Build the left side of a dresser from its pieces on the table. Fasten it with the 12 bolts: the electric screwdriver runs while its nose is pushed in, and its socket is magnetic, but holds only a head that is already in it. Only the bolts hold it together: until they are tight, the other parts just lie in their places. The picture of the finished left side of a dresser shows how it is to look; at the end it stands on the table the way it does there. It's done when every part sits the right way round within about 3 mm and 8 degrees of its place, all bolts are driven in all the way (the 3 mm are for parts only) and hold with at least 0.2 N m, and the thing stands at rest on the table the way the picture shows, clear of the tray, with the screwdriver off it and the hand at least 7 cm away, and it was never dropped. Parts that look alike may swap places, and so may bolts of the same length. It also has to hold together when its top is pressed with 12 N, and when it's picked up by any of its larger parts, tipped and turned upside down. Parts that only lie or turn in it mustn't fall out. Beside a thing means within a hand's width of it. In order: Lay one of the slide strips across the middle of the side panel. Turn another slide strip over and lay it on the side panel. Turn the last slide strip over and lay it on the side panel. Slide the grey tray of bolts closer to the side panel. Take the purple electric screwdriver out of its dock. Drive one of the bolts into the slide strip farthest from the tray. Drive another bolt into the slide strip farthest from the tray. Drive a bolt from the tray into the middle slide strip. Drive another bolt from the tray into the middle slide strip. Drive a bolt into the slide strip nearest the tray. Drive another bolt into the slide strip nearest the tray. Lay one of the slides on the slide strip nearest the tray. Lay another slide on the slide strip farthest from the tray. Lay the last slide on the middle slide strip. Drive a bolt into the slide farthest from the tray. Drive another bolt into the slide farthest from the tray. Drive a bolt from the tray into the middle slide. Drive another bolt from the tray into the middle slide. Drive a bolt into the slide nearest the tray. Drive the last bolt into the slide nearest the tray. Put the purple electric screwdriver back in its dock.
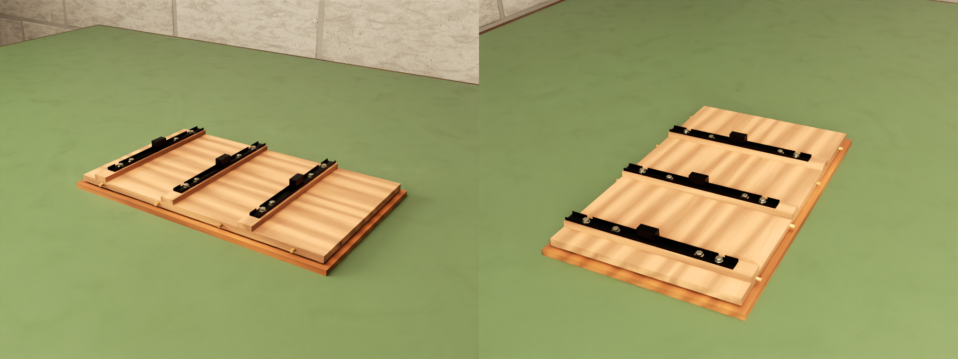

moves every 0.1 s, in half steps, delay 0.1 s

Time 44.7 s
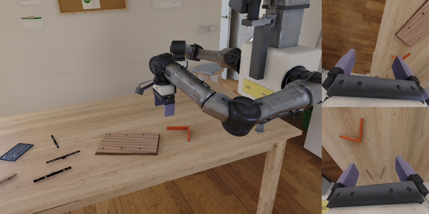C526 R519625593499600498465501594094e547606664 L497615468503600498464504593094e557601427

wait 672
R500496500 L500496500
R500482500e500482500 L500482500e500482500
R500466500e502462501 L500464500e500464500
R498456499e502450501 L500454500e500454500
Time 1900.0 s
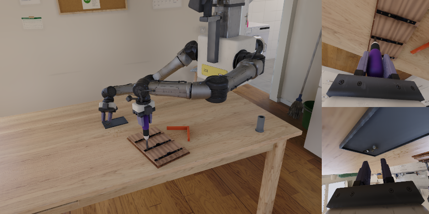C526 R404685583492578437599499487028e470658667 L471654510499600496579503561034e553608506

hold
hold
hold
hold
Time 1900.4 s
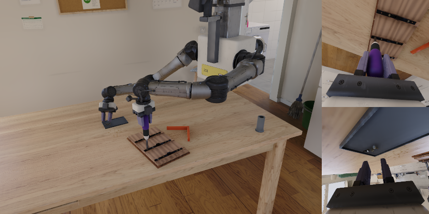C526 R404685583492578437599499487028e470658667 L471654510499600496579503561034e553608506

hold
hold
hold
hold
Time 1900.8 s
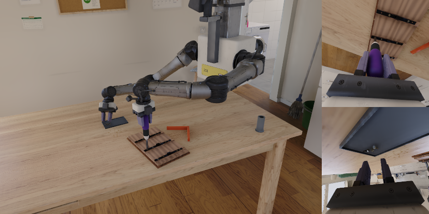C526 R404685583492578437599499487028e470658667 L471654510499600496579503561034e553608506

hold
hold
hold
R500502500500500500480
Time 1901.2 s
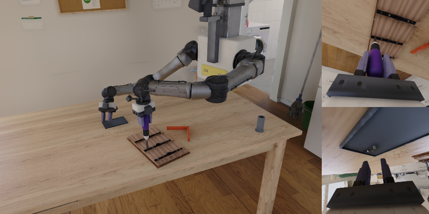C526 R404685583492578437599499487028e470658667 L471654510499600496579503561034e553608506

R502504501
R500506503
R500510503
R499512502
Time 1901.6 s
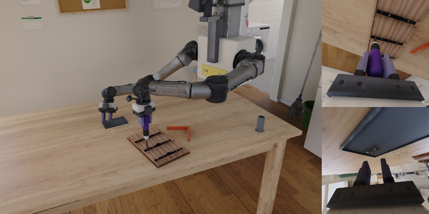C526 R404686584492578437599499487028e470658667 L471654510499600496579503561034e553608506

R500514500
R500512500
R502512501
R502510501
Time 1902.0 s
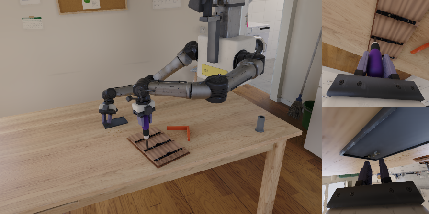C526 R404688584492578437599499487012e471659666 L471654510499600496579503561034e553608506

R500510500
R500510500
R502508501
R502508501
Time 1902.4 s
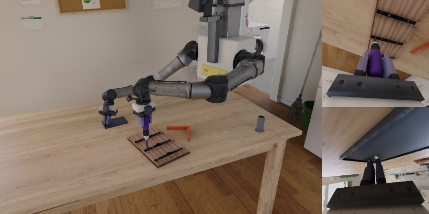C526 R404691584492578437599499487007e471659666 L471654510499600496579503561034e553608506

R500508500
R502500501
hold
R500500500
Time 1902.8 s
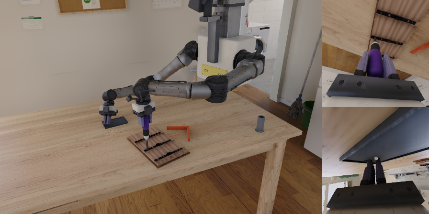C526 R404691584492578437599499487007e471659666 L471654510499600496579503561034e553608506

hold
hold
hold
hold
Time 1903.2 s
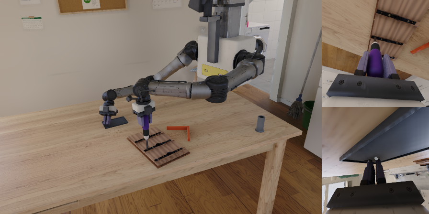C526 R404690584492578437599499487007e471659666 L471654510499600496579503561034e553608506

hold
R502500501500500500497
hold
R500502500
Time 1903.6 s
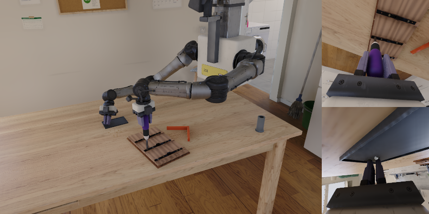C526 R404690584492578437599499487003e471659666 L471654510499600496579503561034e553608506

L500512500
hold
hold
R502500501
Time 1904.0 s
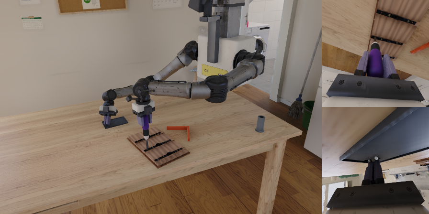C526 R404690583492578437599499487002e471659666 L471654510499600496579503561034e553608506

R502498501
R502490501
R502480501
R502472501
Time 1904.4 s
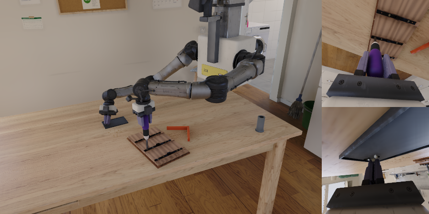C526 R404688583492578437599499487002e471659666 L471654511499600496579503561034e553608506

R500466500 L501510498
R499472502
R499486502
R502498501
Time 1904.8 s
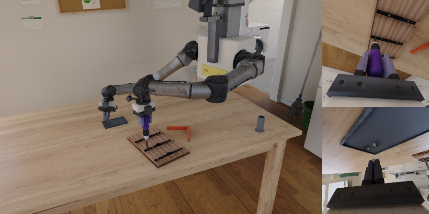C526 R404683583492578437599499487002e470657667 L471654510499600496579503561034e553608506

L500512500
hold
hold
hold
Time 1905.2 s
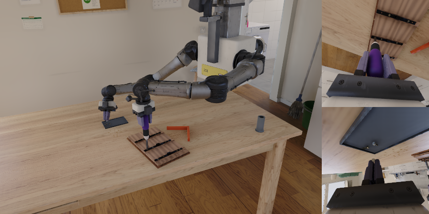C526 R404683583492578437599499487002e470657667 L471654510499600496579503561034e552608506

hold
hold
hold
hold
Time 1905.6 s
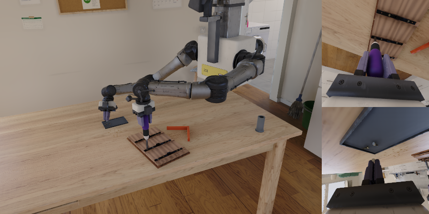C526 R404683583492578437599499487002e470657667 L471654510499600496579503561034e552608506

hold
hold
hold
hold
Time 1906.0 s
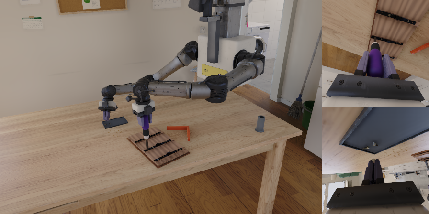C526 R404683583492578437599499487002e470657667 L471654510499600496579503561034e552608506

hold
hold
hold
hold
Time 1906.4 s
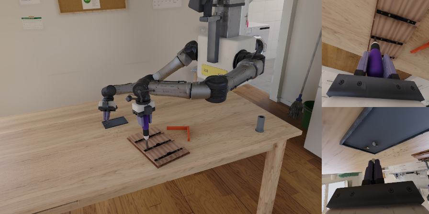C526 R404683583492578437599499487002e470657667 L471654510499600496579503561034e552608506

hold
hold
hold
hold
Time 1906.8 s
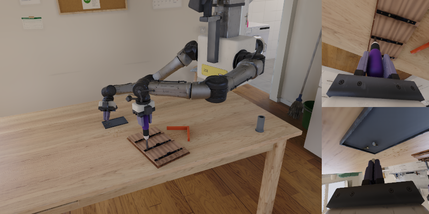C526 R404683583492578437599499487002e470657667 L471654510499600496579503561034e552608506

hold
hold
hold
hold
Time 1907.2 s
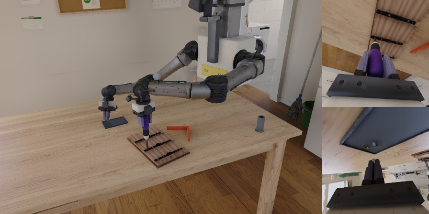C526 R404683583492578437599499487002e470657667 L471654510499600496579503561034e552608506

hold
R502498501499500502500 L501510498
R503492500 L501508498
R507484498501498506500 L500506500
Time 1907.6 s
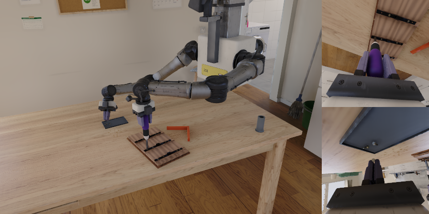C526 R404682583492577437599500486002e470658667 L471654510499600496579503561034e553608506

R512476494500494513500 L500502500
R520470490500492520500 L502502501
R527466485499488527500 L504504501498500503500
R529462485500488533500 L508504503496500505500
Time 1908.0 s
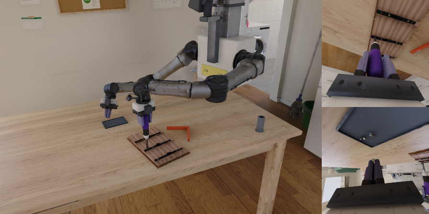C526 R408676581484575436599514492002e470659670 L471653511498600496579504561034e553608505

R532462485499488534500 L512504507493500509500
R532464485499486534500 L520506513489500514500
R531466486499486534500 L528506516487500520500
R530470488499486534500 L531506519486500522500
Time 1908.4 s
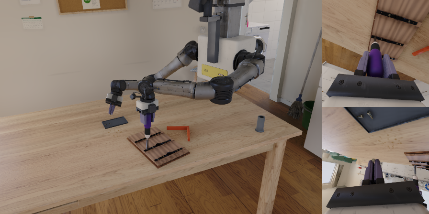C526 R415668578472569434592539501002e472660675 L475653513488599489578517560034e560608500

R531474489499486534500 L531508519486500522500
R533476487499486534500e504504521 L530510521487500520500
R534476486499486534500 L526510518489500517500
R531476486499486534500 L522508514491500511500
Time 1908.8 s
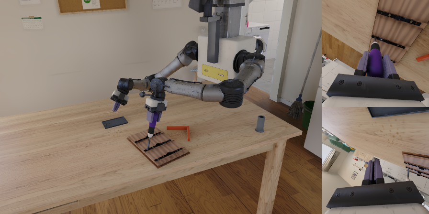C526 R423662576462560430578562510002e473661679 L481654517472593478574536558034e568610494

R531476486499486534500 L514502508495500506500
R533476487499486534500 L508492503499500502500
R533476487499488534500 L503482502
R531478489499488534500 L499472502e498478499
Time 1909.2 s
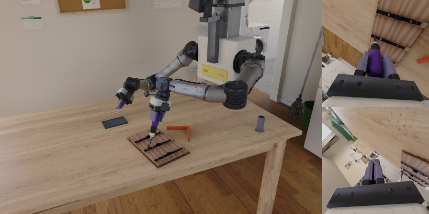C526 R430657573455549425559579516002e475663682 L483653518469592476572539557034e570610493

R531482489499486534500e507504513 L499466502
R533486490499486534500 L500466500
R533484490499486534500 L498474499
R535490491499486534500 L498486499
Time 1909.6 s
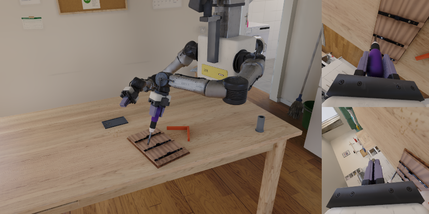C526 R438654571452536420534592520002e477664684 L482647519469592476572539557034e570605493

R533490490499486534500
R534492489499486534500
R537494488499488534500
R537496488499488534500
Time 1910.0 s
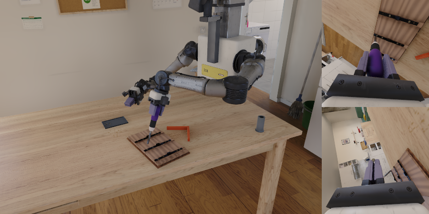C526 R446652569452522415507597522002e479667686 L482646519469592476572539557034e570604493

R536500490499486534500e507504511
R533502493499486534500
R532502495499486534500
R536504493499486534500
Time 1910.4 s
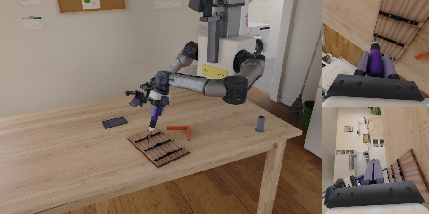C526 R453653568457510410480596520002e481668688 L482646519469592476572539557034e570605493

R538506494499486534500
R538508494499486534500
R535510497499488534500
R535512497499488534500
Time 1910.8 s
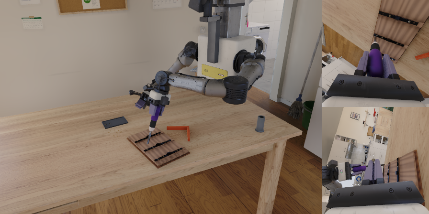C526 R461655567465499406454587516002e485671690 L482646519469592476572539557034e570605493

R536514495499486534500
R538516494499486534500
R539518495499486534500
R538518497500488533506
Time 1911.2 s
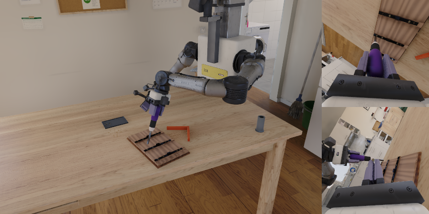C526 R469659566476490403432573509002e488673691 L482646519469592476572539557034e570605493

R531514499499490530500
R524510498500490523500
R515508497499492514500
R507504498499496507500
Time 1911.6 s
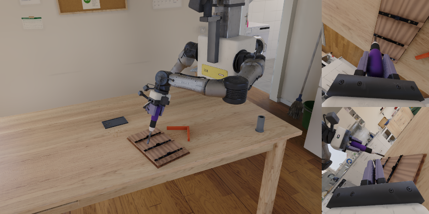C526 R475662566485486402420559504006e490674692 L482646519469592476572539557034e570605493

R503502500500500503500
hold
hold
hold
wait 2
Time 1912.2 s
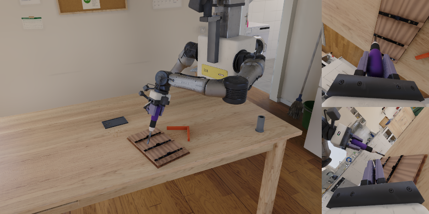C526 R475662566485486402419558504006e490675692 L482646519469592476572539557034e570605493

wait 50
R498500499500500500494 L500496500
R498500499502500504500 L499488507501502498500
R497500500503500510500 L497478513502502494500
R496500502505502516500 L490458525504502488500
R496502502509502525500 L482440539508502483500
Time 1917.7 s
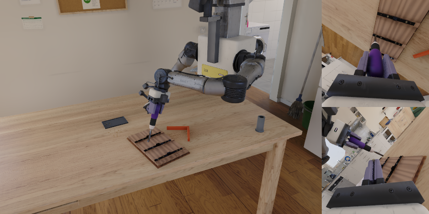C526 R475662566486487402415553506002e489673692 L482642522474594478575534557034e567602495

R496500502511502531500 L477428553510502480500
R493500502513502535500 L472422562512502479500
R493502502513502535500 L472420565512500481500
R493502502512502537500 L472418565511500483500
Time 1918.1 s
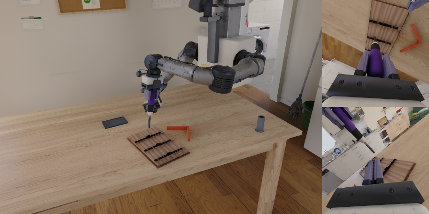C526 R473663566487493401405529511002e483668693 L477626534488598487579517558034e554593505

R494500501511502534500 L478420561511498486500
R494500501511502531500e470466502 L481424561510498490500e463438555
R494500501509502525500 L483442561508498493500
R496502502505500516500 L486462560505498496500e474466543
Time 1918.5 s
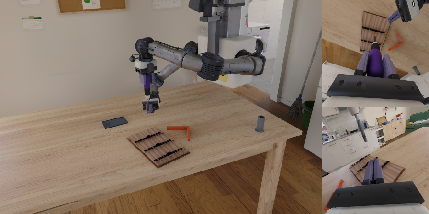C526 R471663566486497401401506514002e478662694 L472611548497600494580506560034e545582516

R499502502504500508500 L491488564504498498500
L494502563
L494510556
L496508545
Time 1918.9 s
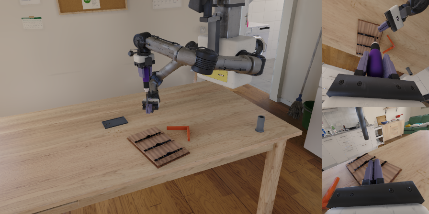C526 R471663567486498401401502514002e476661694 L471611561498600496579504561034e540581523

L499506530
L501502518
L499500507
hold
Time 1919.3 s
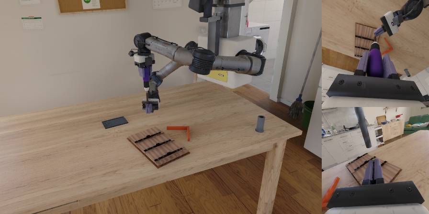C526 R471663567486498401401502514002e476661694 L471612566498600496579504561034e539582525

hold
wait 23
L499502502
L497508500
L497514500
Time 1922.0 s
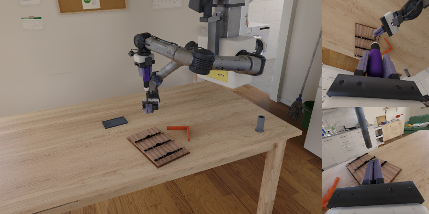C526 R471663567486498401401502514002e476661694 L471612566498600496579504561034e539583525

L497518500
L499520502
L500516500
L500512500e501500496
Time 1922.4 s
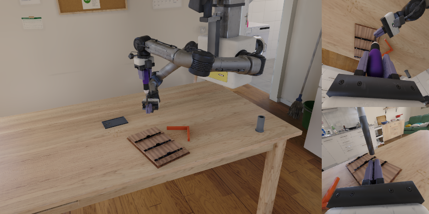C526 R471663567486498401401502514002e476661694 L470617566498600496579504561034e538585525

L500510500
L500510500
L500510500
L499508502
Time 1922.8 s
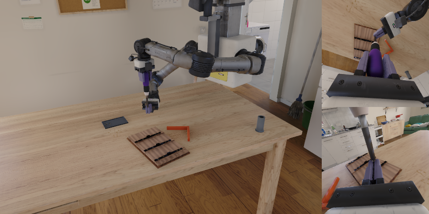C526 R471664567486498401401502514002e477661694 L470619566498600496579504561034e539585524

L497510500
R501496498 L497512500
R501496498 L499514502
hold
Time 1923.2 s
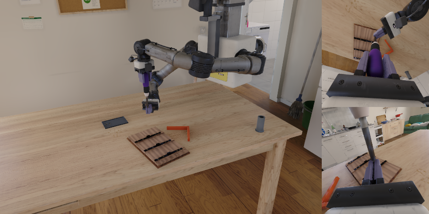C526 R471664567486499401401502514001e477661694 L470620566498600496579504561034e538586524

hold
hold
hold
L500504500
